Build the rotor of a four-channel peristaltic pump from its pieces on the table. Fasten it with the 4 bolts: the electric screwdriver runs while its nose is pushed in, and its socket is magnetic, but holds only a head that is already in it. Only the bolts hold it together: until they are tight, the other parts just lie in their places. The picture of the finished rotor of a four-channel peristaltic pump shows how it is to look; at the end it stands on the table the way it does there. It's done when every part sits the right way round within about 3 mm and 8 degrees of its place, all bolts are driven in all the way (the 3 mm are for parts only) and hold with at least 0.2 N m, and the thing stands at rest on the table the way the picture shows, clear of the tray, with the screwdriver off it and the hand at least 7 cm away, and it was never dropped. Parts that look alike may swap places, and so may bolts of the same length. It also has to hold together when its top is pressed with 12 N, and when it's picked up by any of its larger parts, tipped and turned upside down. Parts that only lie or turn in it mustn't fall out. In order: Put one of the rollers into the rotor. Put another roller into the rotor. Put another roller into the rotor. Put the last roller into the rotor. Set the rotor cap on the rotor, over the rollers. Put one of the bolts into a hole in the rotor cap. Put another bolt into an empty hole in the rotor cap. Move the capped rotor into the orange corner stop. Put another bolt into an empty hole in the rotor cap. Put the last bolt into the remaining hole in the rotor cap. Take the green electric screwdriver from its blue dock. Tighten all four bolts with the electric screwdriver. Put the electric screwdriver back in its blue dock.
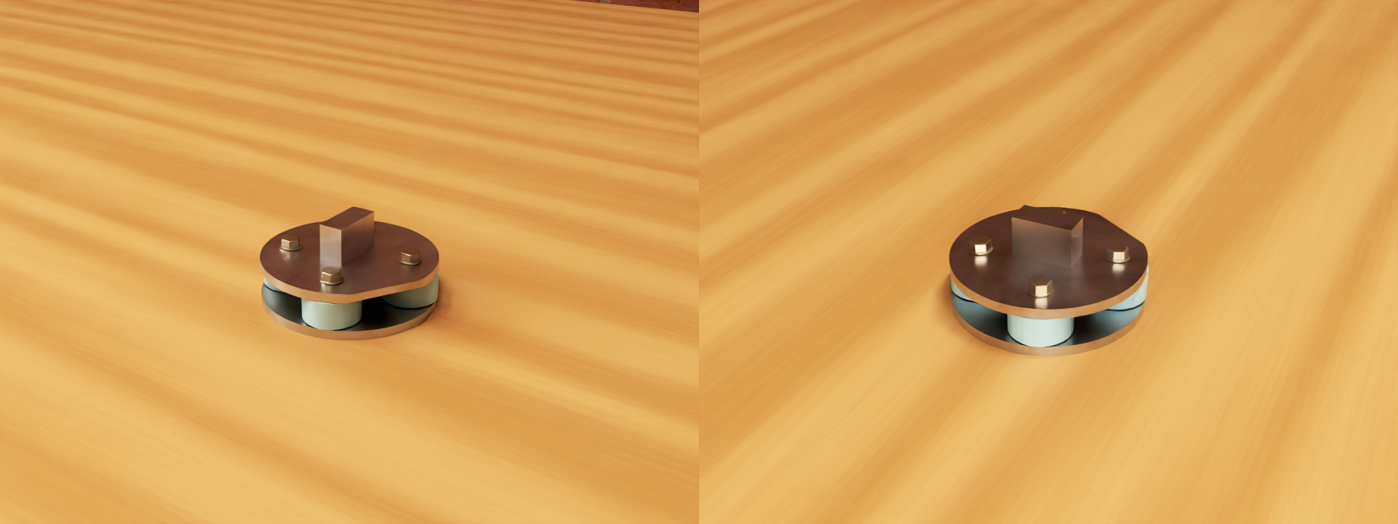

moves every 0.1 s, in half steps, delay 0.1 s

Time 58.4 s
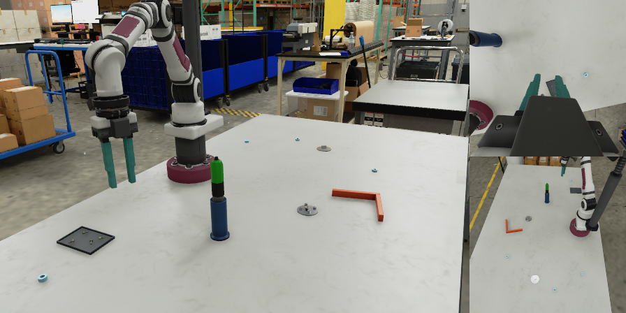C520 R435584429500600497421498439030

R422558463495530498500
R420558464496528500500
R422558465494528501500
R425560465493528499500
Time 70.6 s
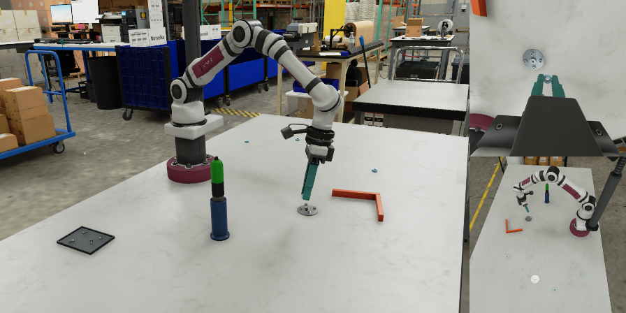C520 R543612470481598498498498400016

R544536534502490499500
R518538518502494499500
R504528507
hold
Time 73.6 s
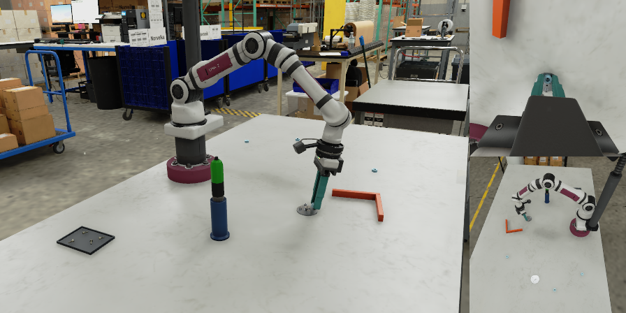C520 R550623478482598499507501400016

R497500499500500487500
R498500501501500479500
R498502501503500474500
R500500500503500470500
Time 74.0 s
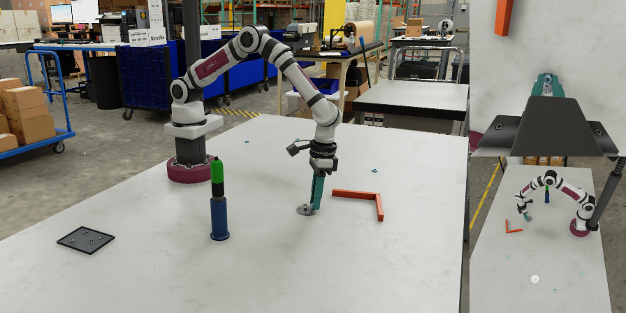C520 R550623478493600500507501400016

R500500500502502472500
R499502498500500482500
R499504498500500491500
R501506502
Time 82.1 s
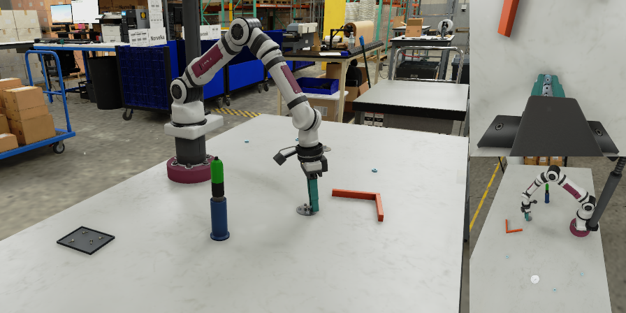C520 R550625478511599501507500400016

hold
hold
R501490502
R504468503
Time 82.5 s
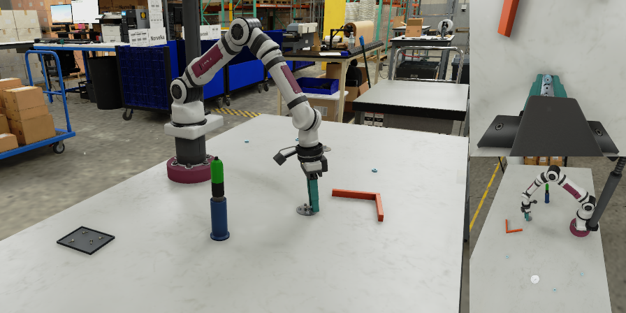C520 R550625478511599501507500400021

R520458517502496499500
R544466545501488497500
R563482565501484497508
R571494572502482499500
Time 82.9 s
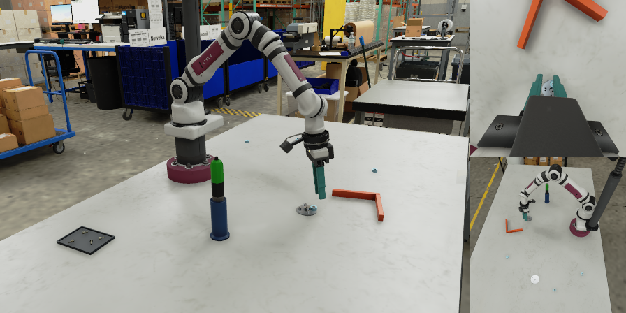C520 R557617485512599502512500401021

R573500576504480498500
R575500577503478496500
R575498577502476495500
R574500577504474494500
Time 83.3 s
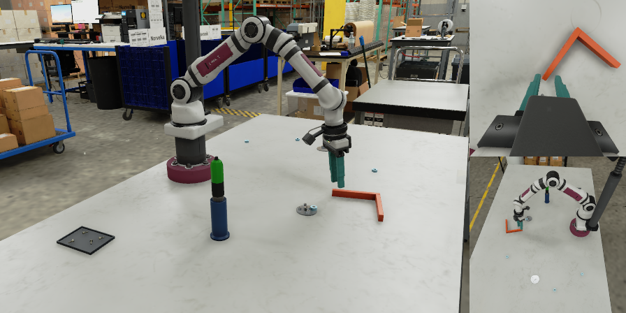C520 R573617501512599504527501404029

R574498577504476494500
R574498577502476495500
R574500577502476495500
R574502577504476494500
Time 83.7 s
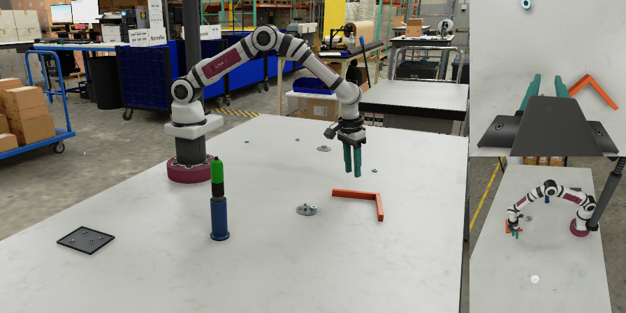C520 R589616517513599508544501410029

R575502575504476494500
R576504574502478495500
R574508573502482495500
R568514567503486492500
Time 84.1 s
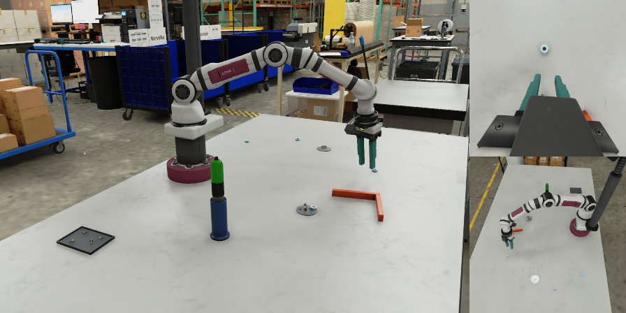C520 R605617534514598511559501419029

R552522552502488495500
R531528532
R517526516501498497500
R509516505
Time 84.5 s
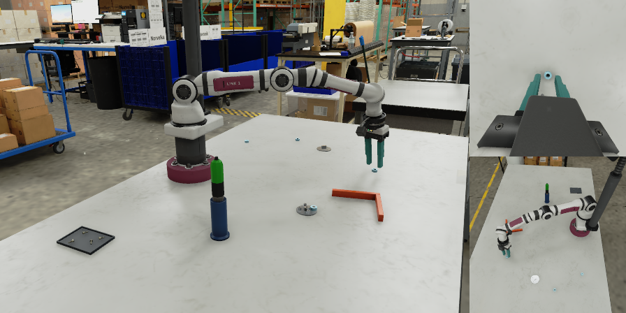C520 R614621544515598512564500423029

R504506500501500497500
hold
hold
hold
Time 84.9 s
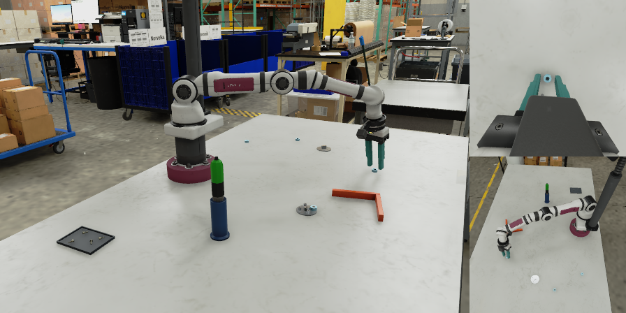C520 R615622544516598513564499423029

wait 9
R498506501
R497518499
R499520498
hold
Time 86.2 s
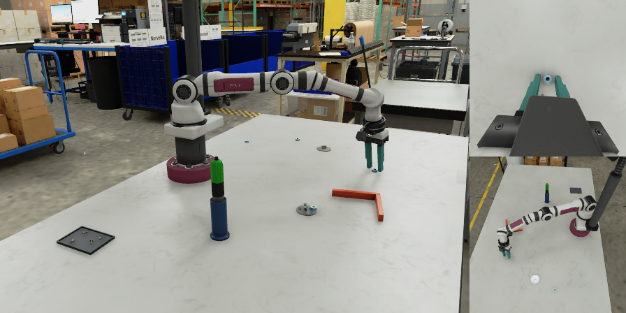C520 R615625544516598513564500423029

hold
R500498500500500500470
hold
hold
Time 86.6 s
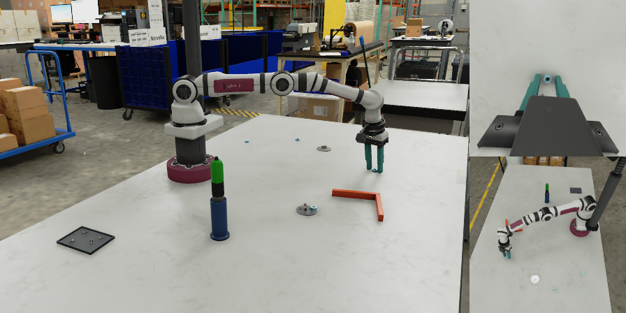C520 R615625544516598513564500423024

hold
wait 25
R498494501
R494476496500498500500
R482462486498494501500
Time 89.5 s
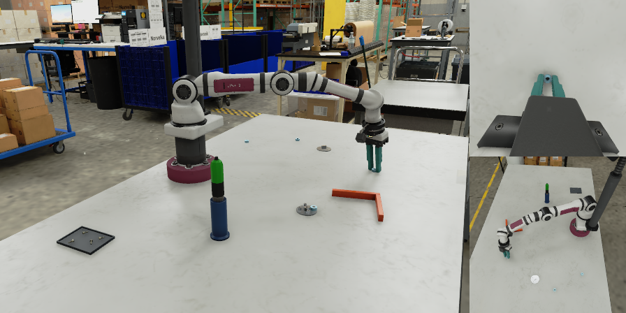C520 R615625544516598513564499423016

R456462466496488500500
R432470448492480502500
R418480438489474505500
R415488435487470506500
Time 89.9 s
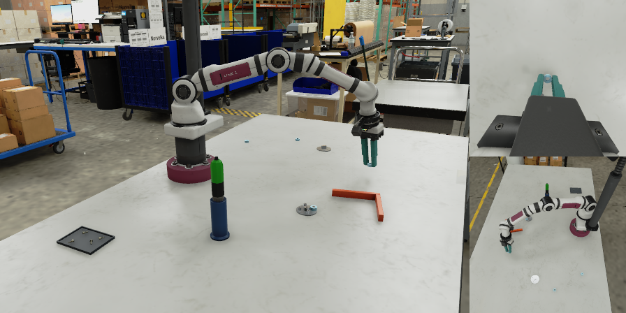C520 R606618537516598511571496429016

R414494433487468506500
R416498432486466507500
R418500433486464507500
R418500433487464509500
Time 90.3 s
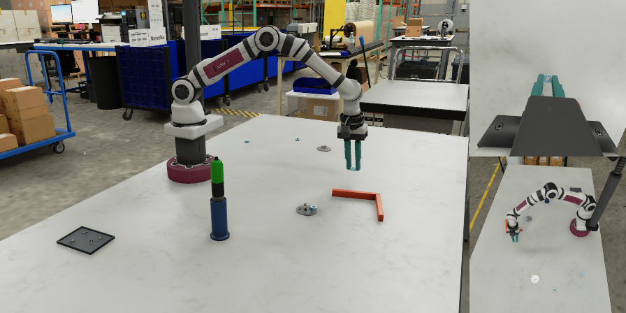C520 R588616523512599506585493448016

R419500435487464509500
R419500435488464508500
R417500431489464510500
R416500430489464510500
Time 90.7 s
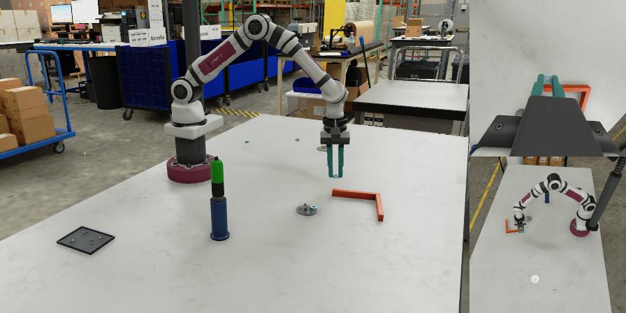C520 R571616509507600499596493473016

R416498430489466510500
R423500433491472509500
R432510438493476508500
R445518447495482507500
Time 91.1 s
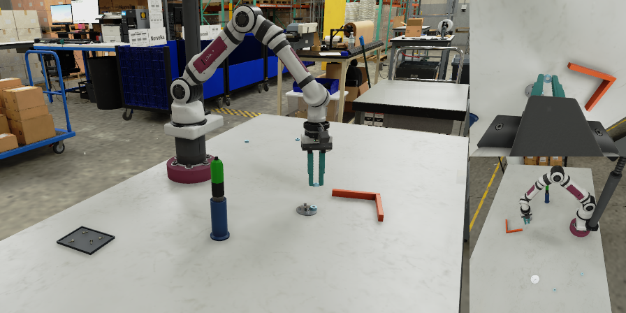C520 R554615495503600494600497497016

R465526461495490504500
R486526476496494502500
R497516488
hold
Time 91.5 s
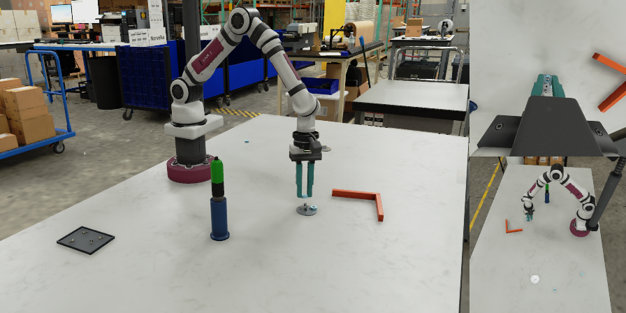C520 R546620486501600491600500507016

hold
hold
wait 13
R500504496
R502510490
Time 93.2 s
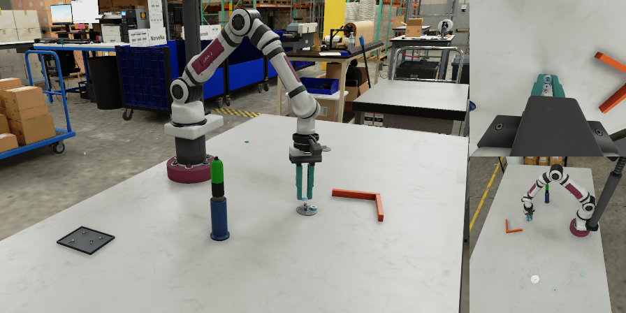C520 R546621486501600491600500507016

R502514486
R499510489
hold
hold
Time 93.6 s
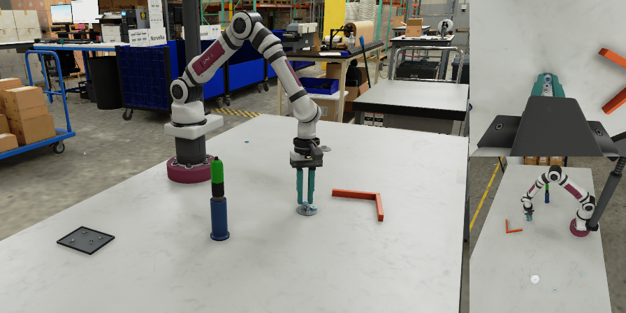C520 R546623484501600491600500507016

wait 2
R502500499503500501500
R502500499507500501500
R499500498516500501500
R499502498525502501500
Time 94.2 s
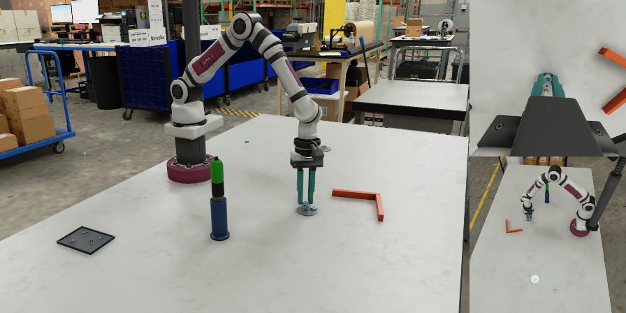C520 R546623483500600493600500507016

R499502498530500501500
R499502498530500501500
R500502500522500500500
R500504500513500500500
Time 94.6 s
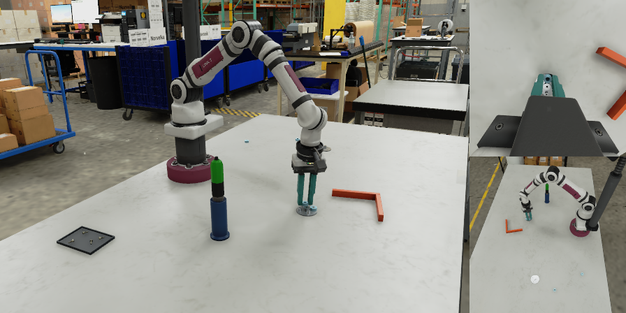C520 R545623484499599514600500507016

R500506500
R500506500
R500506500
hold
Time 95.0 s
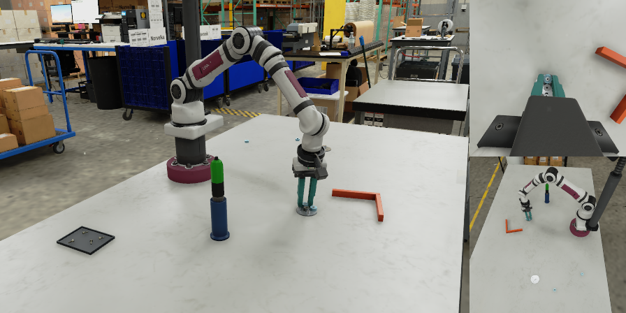C520 R546624484499598520600500507016

hold
hold
hold
hold
hold
R500500500
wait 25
R500500500500500500515
R500500500500500500505
